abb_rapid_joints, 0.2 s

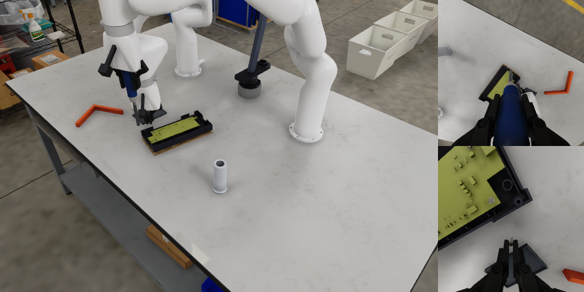R joints 47 14 -17 135 8 32 -23, 444 -120 43, 0 0 -100, 72 -69 0, 6. L joints 28 26 8 71 -3 83 59, 558 -5 295, -1 -1 -100, 40 -91 1, 34. Camera 1011 800 818, -54 -52 -66, -70 72 0
T_ROB_R: MoveAbsJ [46.5,13.7,-17.4,135.4,7.6,31.8,-23.4], vmax, fine, tool0;
T_ROB_R: g_MoveTo 5.8;
T_ROB_L: MoveAbsJ [28.3,26.1,7.6,71.3,-2.7,82.9,59.3], vmax, fine, tool0;
T_ROB_L: g_MoveTo 33.6;

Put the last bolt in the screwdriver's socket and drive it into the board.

T_ROB_R: MoveAbsJ [48.1,11.3,-19.4,138.7,7.3,30.9,-11.3], vmax, fine, tool0;
T_ROB_R: g_MoveTo 0.0;
T_ROB_L: MoveAbsJ [28.3,26.1,7.6,71.2,-2.7,83.0,59.3], vmax, fine, tool0;
T_ROB_L: g_MoveTo 0.0;
